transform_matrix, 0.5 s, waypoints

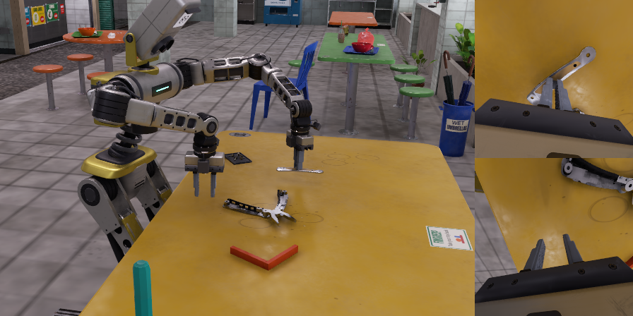R 380 -200 102, -1 0 -100, 93 37 -1, 36. L 518 243 63, 0 0 -100, 77 -64 0, 7. Base. Camera 1097 -1511 747, -40 85 -34, 90 43 1
right matrix: -0.375 0.927 -0.007 0.380 0.927 0.375 0.001 -0.200 0.003 -0.006 -1.000 0.102; gripper: 0.036
left matrix: 0.639 0.769 -0.001 0.518 0.769 -0.639 0.000 0.243 -0.001 0.000 -1.000 0.063; gripper: 0.007
base: 0.000 0.000 0.000

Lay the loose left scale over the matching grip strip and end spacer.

right matrix: -0.375 0.927 -0.007 0.380 0.927 0.375 0.001 -0.200 0.004 -0.006 -1.000 0.102
left matrix: 0.968 0.250 -0.002 0.524 0.250 -0.968 0.002 0.161 -0.001 -0.002 -1.000 0.071; gripper: 0.000
